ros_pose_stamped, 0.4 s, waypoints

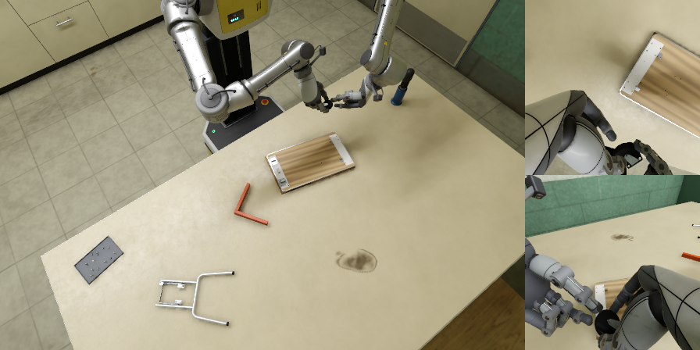R 566 61 938, 21 55 -81, 77 -60 -20, 19, tips 15 26 134, 16 75 135, 7 48 68, -11 46 60. L 590 89 947, -63 -66 -41, -11 -45 89, 13, tips 15 -30 134, 16 -71 135, 7 -47 80, -11 -43 71. Base. Camera 1121 -559 1894, -41 23 -88, 57 82 -5
right_pose: {position: {x: 0.5661, y: 0.0610, z: 0.9377}, orientation: {x: -0.868, y: -0.391, z: -0.219, w: 0.216}}
right_gripper: {position: 0.0193}
right_thumb: {thumb_x: 0.0146, thumb_y: 0.0263, thumb_z: 0.1337}
right_index: {index_x: 0.0156, index_y: 0.0752, index_z: 0.1351}
right_middle: {middle_x: 0.0071, middle_y: 0.0485, middle_z: 0.0679}
right_ring: {ring_x: -0.0112, ring_y: 0.0464, ring_z: 0.0599}
left_pose: {position: {x: 0.5896, y: 0.0888, z: 0.9474}, orientation: {x: 0.809, y: -0.222, z: -0.261, w: 0.478}}
left_gripper: {position: 0.0132}
left_thumb: {thumb_x: 0.0151, thumb_y: -0.0297, thumb_z: 0.1344}
left_index: {index_x: 0.0161, index_y: -0.0713, index_z: 0.1352}
left_middle: {middle_x: 0.0069, middle_y: -0.0470, middle_z: 0.0804}
left_ring: {ring_x: -0.0107, ring_y: -0.0433, ring_z: 0.0708}
base: {forward: 0.0000, left: 0.0000, turn_left: 0.000}

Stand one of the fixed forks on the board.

right_gripper: {position: 0.0042}
right_thumb: {thumb_x: 0.0206, thumb_y: 0.0533, thumb_z: 0.1257}
right_index: {index_x: 0.0198, index_y: 0.0485, index_z: 0.1269}
right_middle: {middle_x: 0.0071, middle_y: 0.0485, middle_z: 0.0678}
right_ring: {ring_x: -0.0111, ring_y: 0.0455, ring_z: 0.0605}
left_pose: {position: {x: 0.5817, y: 0.0791, z: 0.9394}, orientation: {x: 0.817, y: -0.216, z: -0.244, w: 0.476}}
left_thumb: {thumb_x: 0.0148, thumb_y: -0.0300, thumb_z: 0.1336}
left_index: {index_x: 0.0158, index_y: -0.0717, index_z: 0.1352}
left_middle: {middle_x: 0.0068, middle_y: -0.0469, middle_z: 0.0804}
left_ring: {ring_x: -0.0107, ring_y: -0.0440, ring_z: 0.0705}
